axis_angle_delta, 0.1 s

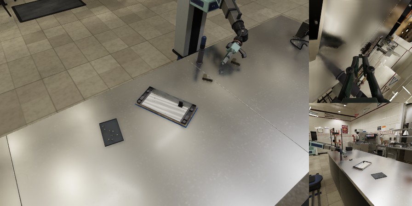R 686 -460 808, 23 -86 -46, 64 -22 74, 10. Base. Camera 1377 -1460 1647, -56 36 -74, 54 84 -1

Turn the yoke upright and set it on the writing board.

position: -0.2 0.0 0.1; rotation: -0.32 0.70 0.64 21.2; gripper: 0.9
base: 0.0 0.0 0.0
